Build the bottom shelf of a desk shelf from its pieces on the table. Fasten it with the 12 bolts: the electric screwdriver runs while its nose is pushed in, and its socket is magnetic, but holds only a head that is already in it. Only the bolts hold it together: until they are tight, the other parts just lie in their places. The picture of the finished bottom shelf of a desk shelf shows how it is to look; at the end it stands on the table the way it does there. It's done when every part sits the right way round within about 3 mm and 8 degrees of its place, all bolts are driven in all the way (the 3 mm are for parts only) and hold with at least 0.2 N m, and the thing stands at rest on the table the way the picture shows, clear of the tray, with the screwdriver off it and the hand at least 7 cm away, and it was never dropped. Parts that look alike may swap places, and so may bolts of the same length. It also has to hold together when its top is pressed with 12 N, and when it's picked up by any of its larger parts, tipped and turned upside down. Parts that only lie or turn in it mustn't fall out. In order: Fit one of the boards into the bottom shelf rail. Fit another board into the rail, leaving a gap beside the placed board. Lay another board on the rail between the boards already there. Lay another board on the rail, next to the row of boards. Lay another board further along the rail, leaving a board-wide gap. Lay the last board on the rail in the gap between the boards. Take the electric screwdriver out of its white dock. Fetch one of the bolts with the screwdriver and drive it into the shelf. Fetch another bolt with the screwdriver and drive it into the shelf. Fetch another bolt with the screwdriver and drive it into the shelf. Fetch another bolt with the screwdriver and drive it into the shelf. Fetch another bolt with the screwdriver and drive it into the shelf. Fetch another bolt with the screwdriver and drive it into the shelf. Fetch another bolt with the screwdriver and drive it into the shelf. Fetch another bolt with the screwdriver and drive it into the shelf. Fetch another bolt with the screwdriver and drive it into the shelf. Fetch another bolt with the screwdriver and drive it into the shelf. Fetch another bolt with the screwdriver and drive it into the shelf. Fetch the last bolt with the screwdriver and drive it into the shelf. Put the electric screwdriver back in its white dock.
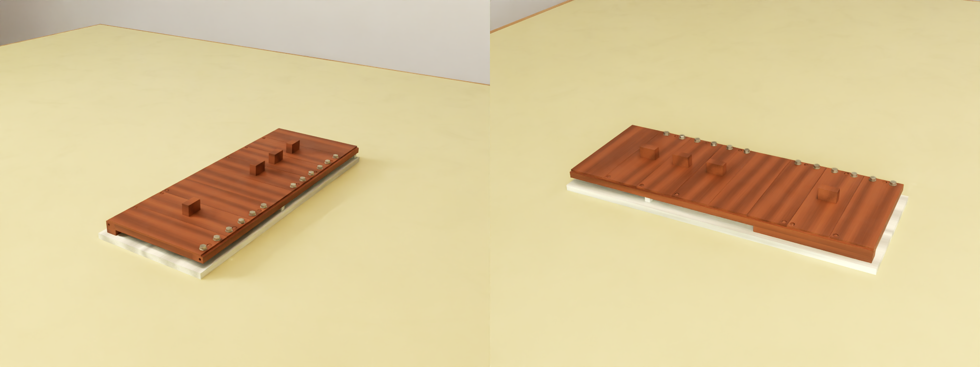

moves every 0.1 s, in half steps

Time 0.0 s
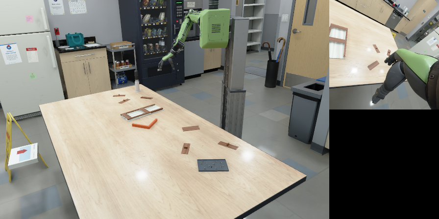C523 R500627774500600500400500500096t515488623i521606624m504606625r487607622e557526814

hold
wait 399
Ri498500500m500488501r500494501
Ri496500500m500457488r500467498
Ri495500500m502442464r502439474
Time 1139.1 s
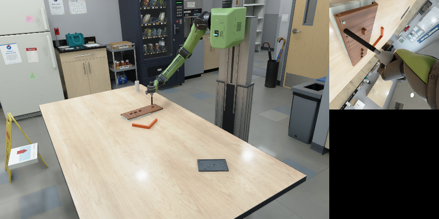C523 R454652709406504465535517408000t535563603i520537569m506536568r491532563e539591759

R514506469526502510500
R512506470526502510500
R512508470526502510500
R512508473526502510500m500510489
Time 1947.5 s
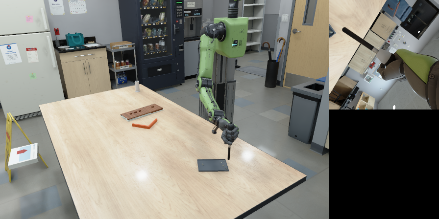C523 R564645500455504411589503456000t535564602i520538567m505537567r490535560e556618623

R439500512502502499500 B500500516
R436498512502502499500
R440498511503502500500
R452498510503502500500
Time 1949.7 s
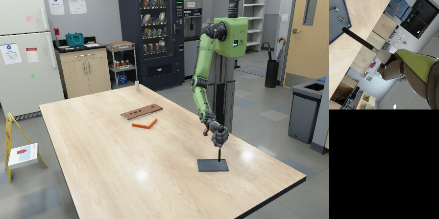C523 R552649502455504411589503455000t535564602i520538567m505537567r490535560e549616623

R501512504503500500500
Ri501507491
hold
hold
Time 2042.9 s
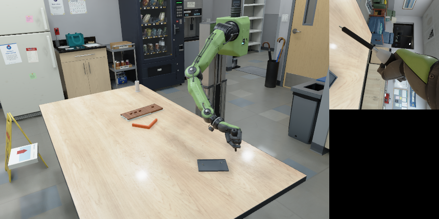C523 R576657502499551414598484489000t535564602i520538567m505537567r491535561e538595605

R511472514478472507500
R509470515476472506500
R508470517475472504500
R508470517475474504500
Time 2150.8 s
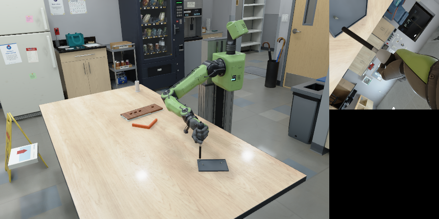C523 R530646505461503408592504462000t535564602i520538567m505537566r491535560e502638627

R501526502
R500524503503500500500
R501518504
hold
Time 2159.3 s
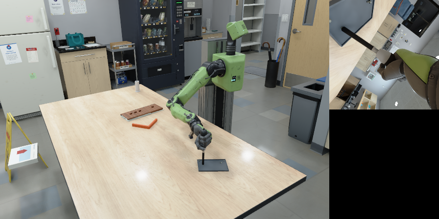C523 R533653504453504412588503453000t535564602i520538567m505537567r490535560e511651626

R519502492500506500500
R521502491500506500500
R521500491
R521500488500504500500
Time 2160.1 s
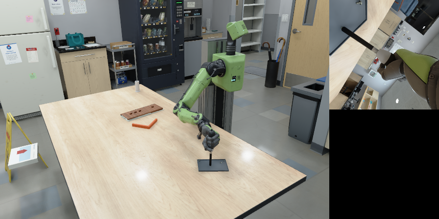C523 R541653501448505414586504448000t535564602i520538567m505537567r490535560e521660622

R520500487500502500500
R520500487
R520500487
R520500487
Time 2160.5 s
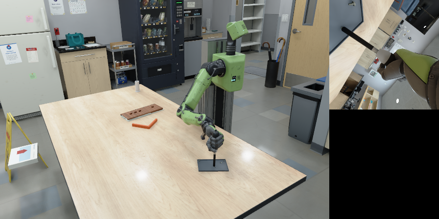C523 R545653500447505415585504448000t535564602i520538567m505537567r490535560e527662620

R519500488
R519500488
R520500487
R520500487
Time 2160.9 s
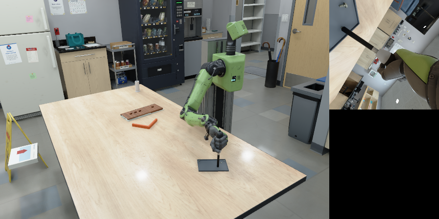C523 R550653498448505415585504448000t535564602i520538567m505537567r490535560e532665618

R520500487
R520500487
R520500487
R519500488
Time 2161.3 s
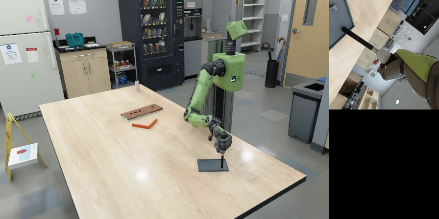C523 R554653496448505415585504448000t535564602i520538567m505537567r490535560e537666616

R519500488500498500500
R517500489i500507491
R513500490
R505500491
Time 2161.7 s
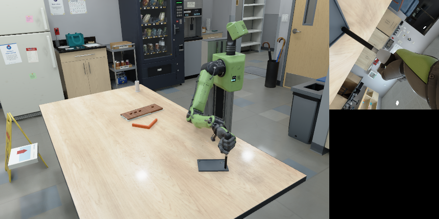C523 R558653494448505415585504448000t535565602i520538567m505537567r490535560e542667614

R501500492
R502500493
hold
hold
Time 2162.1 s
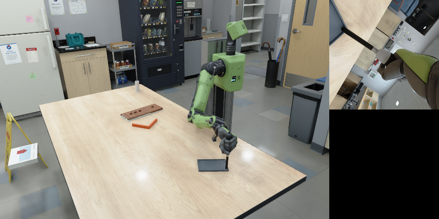C523 R559653493448505415586504448000t535565602i520538567m505537567r490535560e543667613

R494498499
R494496502i501507491
R496494501r500510494
R497492500
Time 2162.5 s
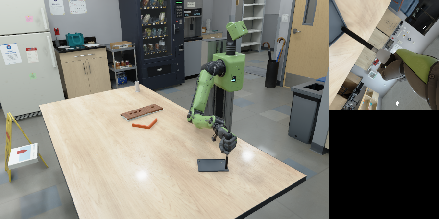C523 R559653494448505415586504448000t535564602i520538567m505537567r490535560e542667614

R499490498
R497490500
R488492501500502500500
R483494501
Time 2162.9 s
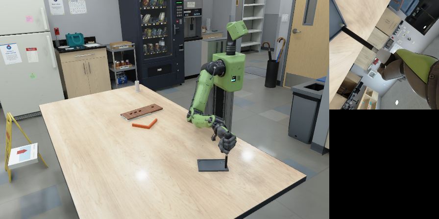C523 R558652493448504415585504448000t535565602i520538567m505537567r491535560e541666613

R488498501r499509493
hold
hold
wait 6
Ri501507491
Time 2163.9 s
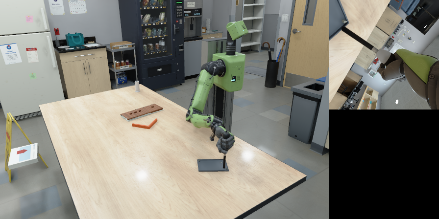C523 R556652493447504415585504447000t535564602i520538567m506537566r490535560e540666613

hold
hold
hold
hold
hold
hold
hold
hold
hold
hold
hold
hold
hold
hold
hold
hold
hold
hold
hold
Rr499509493
hold
hold
hold
hold
hold
hold
hold
hold
hold
hold
hold
Rr499509494
Rm500510493
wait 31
Rr499509493
hold
hold
R501498502
R501492502
R503486500502502499500
R508486491507504502500
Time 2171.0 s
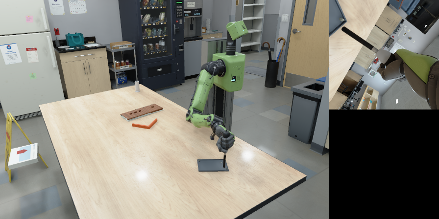C523 R556650493446505416584504446000t535564602i520538567m506537566r490535560e540666613

R517490476512508506500
R527494464520508512500
R534496456525508516500
R537498456529504518500i500507491
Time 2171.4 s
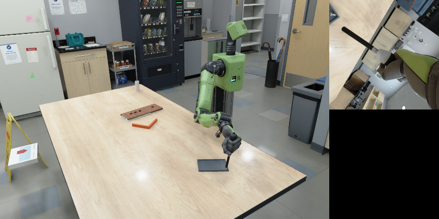C523 R560649486441510420580517443000t535564602i520538567m506537566r490535560e552662604

R537500463532502518500
R538502471532498518500
R536504477532494518500
R536510485532492518500
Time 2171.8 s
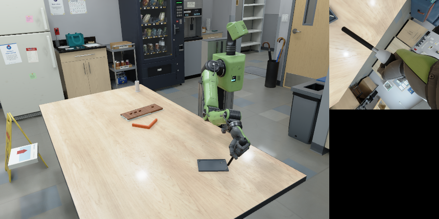C523 R567651479440520422576544452000t535565602i520538567m506537566r490535560e564654594

R536514487531490517500
R534516491531488517500i501507491
R534518494529488515500
R533522500529486515500r500510494
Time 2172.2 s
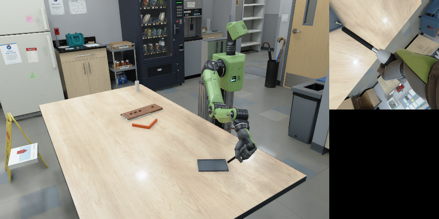C523 R573654477443528423573560467000t535564602i520538567m506537566r490535560e572646588

R534526504529484515500
R532530508529484515500
R531532511530484512500
R526530510526486510500
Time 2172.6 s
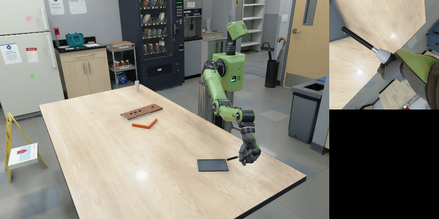C523 R579662478448538423568572489000t535565602i520538567m506537566r491535560e577640585

R522522508519488508500
R515512506511492504500
hold
Rr499509493
hold
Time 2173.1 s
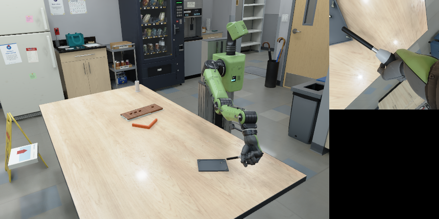C523 R582665479451542424565576500000t535565602i520538567m506537566r491535560e579637584

hold
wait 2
R501498502 B500500497
R487498503500502500500 B500500486
R456498506501508502500 B500500468
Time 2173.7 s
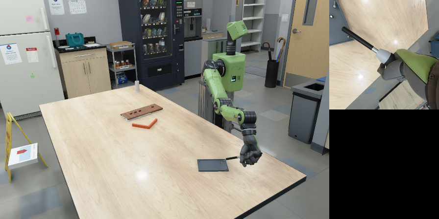C523 R579665480450542424565576498000t535565602i520538567m506537566r491535560e577638584

R422498510502514503500 B500500452
R414498514502516503500 B500500446
R441498513501512502500 B500500453
R497496502500502500500m499510493 B500500469
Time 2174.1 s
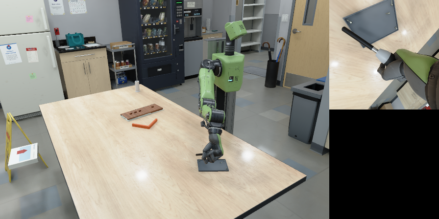C523 R533665490432541439561577484000t535564602i520538567m506537566r491535560e555639591

R554498488500490497500
R586498476499484496500r499509494
R581498477499484496500
R550496486500490497500m500510493
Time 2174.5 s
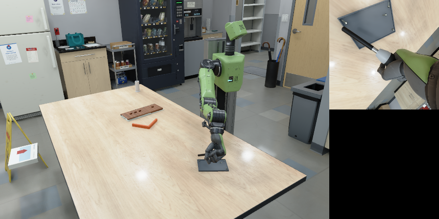C523 R542665487437542434564576487000t535565602i520538567m505537566r490535560e559638590

R524498494
hold
hold
hold
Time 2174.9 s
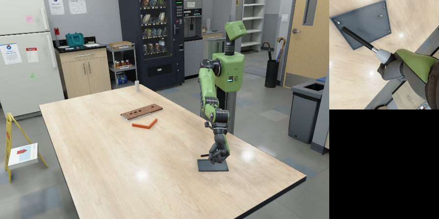C523 R545665487439542433565576488000t535565602i520538567m505537566r490535560e561637590

hold
hold
R501498502
hold
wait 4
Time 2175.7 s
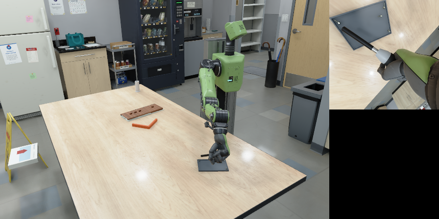C523 R545665487439542433564576488000t535565602i520538567m505537566r490535560e561637590

R502502499
R502510499m501510494
R503518498
R504524499
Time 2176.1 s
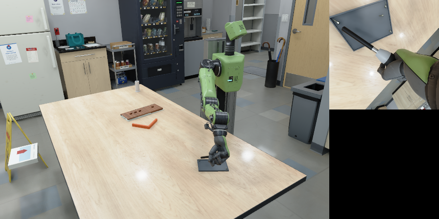C523 R545668486439542433565575488000t535565602i520538567m506537567r490535560e561637590

R506520501500498500500m500510493
R504512502
Ri501506491
hold
hold
Rm499510493
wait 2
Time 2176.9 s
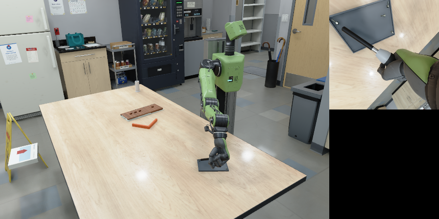C523 R545671486439542433564576489000t535564602i520538567m505537566r490535560e561639590

hold
hold
hold
Rr499509493
hold
hold
hold
hold
hold
hold
hold
hold
hold
Rm500510494
hold
hold
hold
hold
hold
hold
Ri500506491
hold
hold
hold
Rm500510493
hold
Rr499510494
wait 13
Rr500509493
Ri501506491
hold
hold
hold
hold
hold
hold
Rr499509493
hold
hold
hold
hold
R503500500
R501506502499500498500
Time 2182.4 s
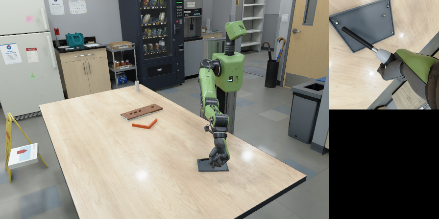C523 R545671486439542433564576489000t535564602i520538567m506537566r491535560e561639590

R501512502
R500514503r499510494
R500510503
R501506504500500500500
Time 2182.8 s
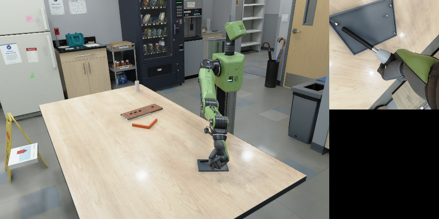C523 R545674487439541433564576488000t535564602i520538567m506537566r491535560e561640591

R501504504
hold
R500500503
R500500503
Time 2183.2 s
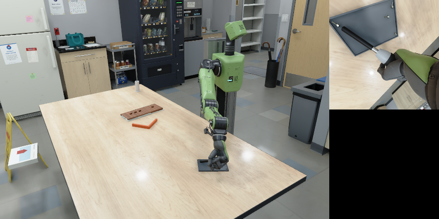C523 R545674488438541433564576488000t535564602i520538567m505537567r490535560e560642592

hold
Rr499509493
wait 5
R503498500499500498500
hold
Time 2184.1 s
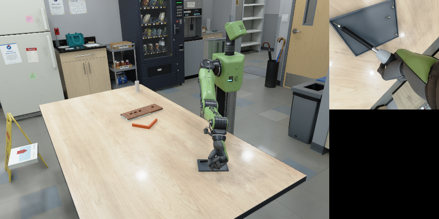C523 R544674488438541433564576488000t535564602i520538567m505537566r490535560e560642592

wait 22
Ri500507491
hold
hold
hold
hold
hold
hold
hold
hold
hold
hold
hold
Ri501506491
Rr500509492
hold
hold
hold
